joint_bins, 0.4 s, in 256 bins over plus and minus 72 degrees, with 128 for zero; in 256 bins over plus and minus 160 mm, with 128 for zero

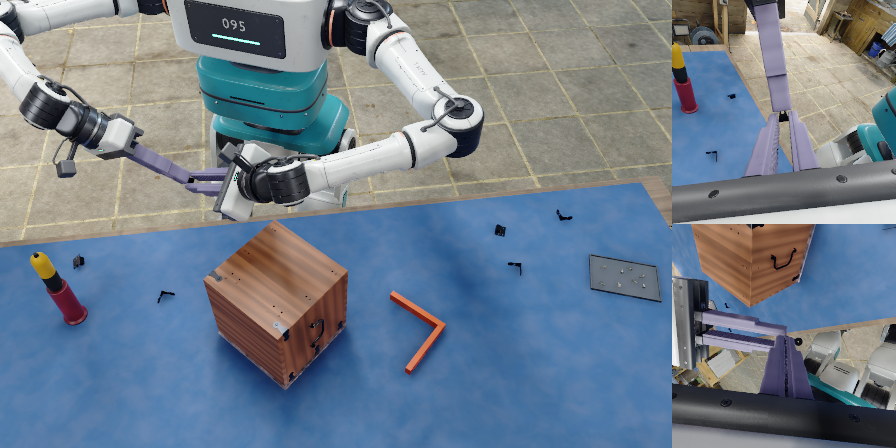R joints 96 39 -91 96 -46 70 -120, 408 -19 286, -29 63 -72, -26 -78 -57, 1. L joints 87 47 -92 102 -38 54 -45, 402 6 271, -23 -84 -50, -92 3 39, 14. Torso joints 372. Base. Camera 1058 482 1091, -60 -18 -78, -29 96 1

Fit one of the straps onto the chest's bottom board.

128 128 128 128 128 128 128 23 128 128 128 128 128 128 128 19 128 128 128 128
